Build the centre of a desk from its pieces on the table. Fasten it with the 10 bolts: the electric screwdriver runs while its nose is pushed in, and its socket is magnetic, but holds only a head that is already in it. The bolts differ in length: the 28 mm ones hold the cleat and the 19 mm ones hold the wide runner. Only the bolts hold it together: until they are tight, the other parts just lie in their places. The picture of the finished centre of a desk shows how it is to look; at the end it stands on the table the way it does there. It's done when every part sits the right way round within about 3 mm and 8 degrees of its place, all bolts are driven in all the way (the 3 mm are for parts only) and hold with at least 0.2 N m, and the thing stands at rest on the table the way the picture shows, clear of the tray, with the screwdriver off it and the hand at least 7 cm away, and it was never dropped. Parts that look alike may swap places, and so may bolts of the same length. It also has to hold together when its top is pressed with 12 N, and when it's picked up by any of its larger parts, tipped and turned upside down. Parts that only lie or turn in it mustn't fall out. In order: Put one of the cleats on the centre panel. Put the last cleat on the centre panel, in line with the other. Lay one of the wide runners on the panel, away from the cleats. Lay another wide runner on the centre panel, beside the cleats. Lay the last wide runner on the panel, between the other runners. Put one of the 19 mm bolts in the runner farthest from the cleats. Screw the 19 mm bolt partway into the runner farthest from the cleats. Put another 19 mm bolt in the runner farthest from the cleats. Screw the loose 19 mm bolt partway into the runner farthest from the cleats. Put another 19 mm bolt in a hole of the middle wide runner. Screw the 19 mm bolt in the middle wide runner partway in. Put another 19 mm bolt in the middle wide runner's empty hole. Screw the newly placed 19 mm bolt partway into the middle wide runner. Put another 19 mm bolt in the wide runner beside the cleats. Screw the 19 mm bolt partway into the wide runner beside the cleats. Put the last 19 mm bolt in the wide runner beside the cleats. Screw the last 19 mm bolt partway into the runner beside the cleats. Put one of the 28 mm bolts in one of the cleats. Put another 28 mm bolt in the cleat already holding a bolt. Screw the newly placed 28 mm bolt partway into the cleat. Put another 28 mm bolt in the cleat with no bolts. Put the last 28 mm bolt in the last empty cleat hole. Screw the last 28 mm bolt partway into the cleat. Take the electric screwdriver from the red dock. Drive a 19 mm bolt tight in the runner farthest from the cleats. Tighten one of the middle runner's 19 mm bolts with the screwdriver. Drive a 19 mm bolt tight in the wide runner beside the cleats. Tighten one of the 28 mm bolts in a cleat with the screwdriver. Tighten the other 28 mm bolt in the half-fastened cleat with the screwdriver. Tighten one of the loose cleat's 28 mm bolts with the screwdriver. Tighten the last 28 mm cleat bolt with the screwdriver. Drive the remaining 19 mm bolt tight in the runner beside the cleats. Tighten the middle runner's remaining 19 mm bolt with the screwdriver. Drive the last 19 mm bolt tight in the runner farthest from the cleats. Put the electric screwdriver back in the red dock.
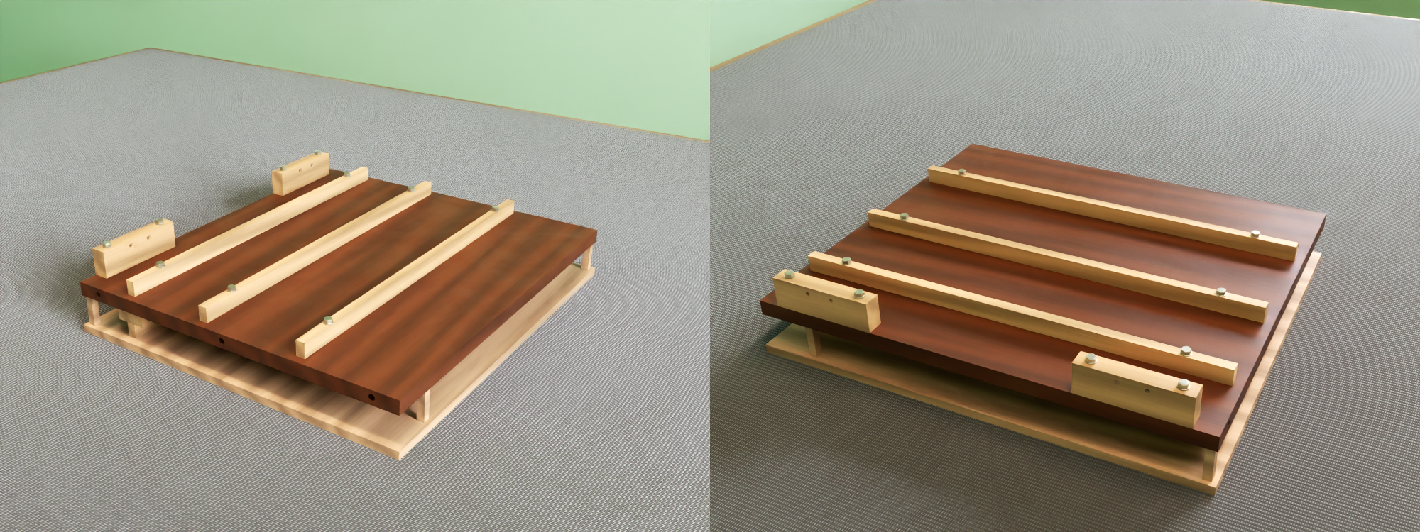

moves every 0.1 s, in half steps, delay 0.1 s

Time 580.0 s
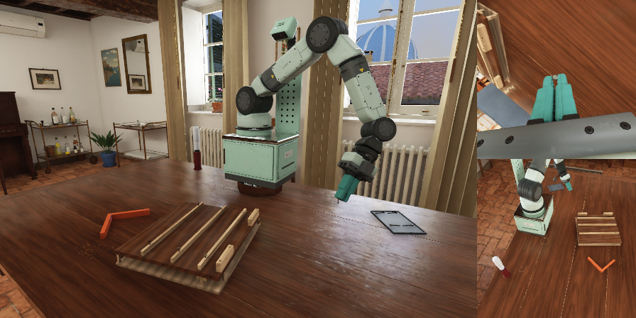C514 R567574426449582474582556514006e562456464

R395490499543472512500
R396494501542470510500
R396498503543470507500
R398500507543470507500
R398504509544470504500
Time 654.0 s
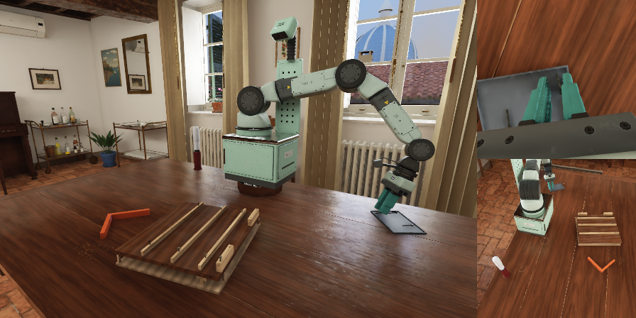C514 R617598455459591501503501600019e595486487

hold
R502500499
hold
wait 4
R500500500500500500490
hold
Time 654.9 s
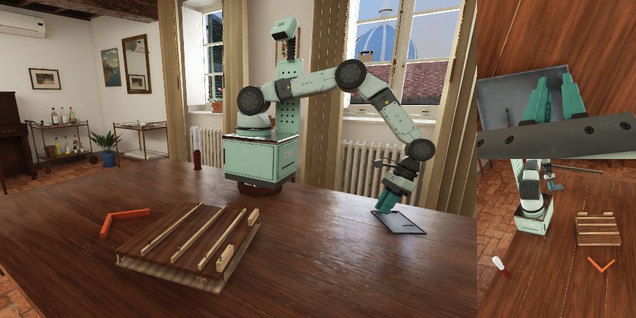C514 R618598455459591501503501600019e594486487

hold
hold
hold
hold
hold
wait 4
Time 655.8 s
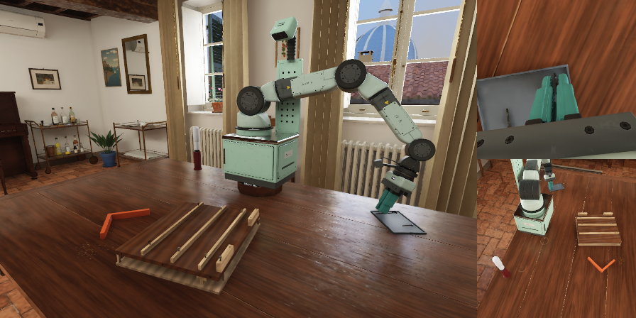C514 R618598455459591501503501600009e594486487

hold
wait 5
R500502500
R500504500
hold
R502502499
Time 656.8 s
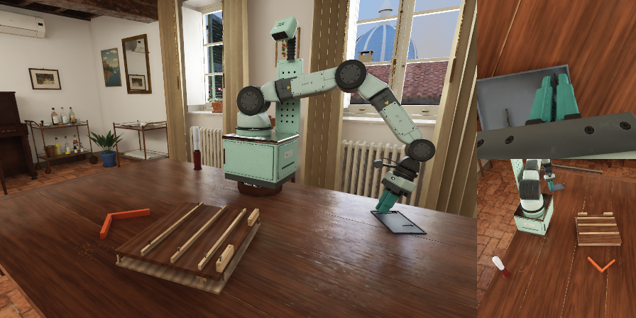C514 R617598455459591501503501600009e594486487

R502502499
R500504500
hold
R502502499
R503502501
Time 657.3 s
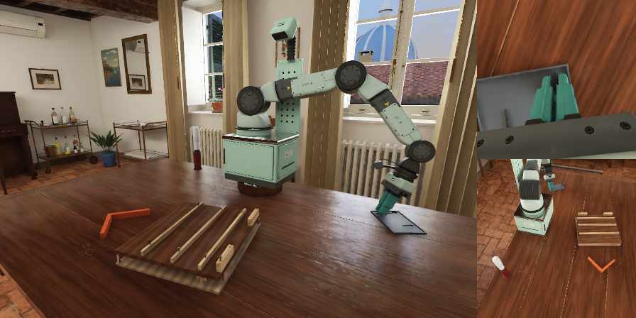C514 R618599455459591501503501600009e595487487

hold
R501504502
R500504500
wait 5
R500504500500500500497
hold
hold
hold
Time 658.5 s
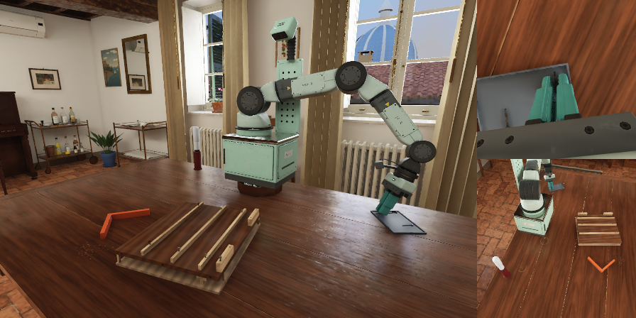C514 R618599455459591501503500600006e595487487

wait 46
R500500500
R500496500
R499488498499496498500
R499482498499488498500
R499480496499474498500
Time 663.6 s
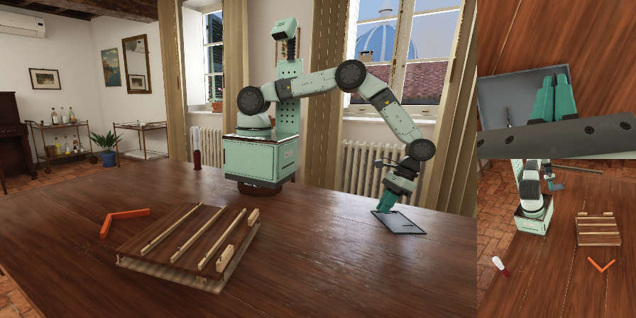C514 R618597455459591500501501600006e594486487

R496484495500462500500
R497490493500454500500
R497498493500448500500
R497502493500452500500
R495508493499464503500
